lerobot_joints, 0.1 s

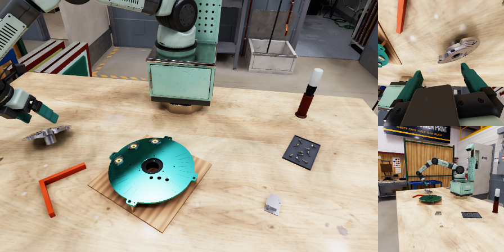R joints 41 65 -3 63 -5 80 -37, 370 -402 141, -43 21 -88, -10 -98 -19, 94. Camera 916 107 600, -78 -6 -62, -11 99 3
{"j1.pos": 40.8, "j2.pos": 64.5, "j3.pos": -2.6, "j4.pos": 62.8, "j5.pos": -5.5, "j6.pos": 80.1, "j7.pos": -36.8, "grip.pos": 100}

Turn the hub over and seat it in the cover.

{"j1.pos": 47.8, "j2.pos": 60.8, "j3.pos": 0.2, "j4.pos": 69.2, "j5.pos": 1.3, "j6.pos": 72.2, "j7.pos": -37.0, "grip.pos": 100}
